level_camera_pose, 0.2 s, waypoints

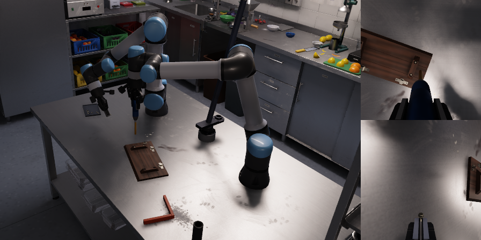R -376 1043 1869, 45 80 -40, 40 -58 -71, 2. L -182 860 1647, -1 100 0, -64 -1 77, 32. Camera 1892, 3 50 87, 100 -5 0
R406761717545580460540442429002 L455715662499600500436499577032

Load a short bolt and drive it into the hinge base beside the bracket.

R421763697560559446483443419000 L455715662498600500435499576023
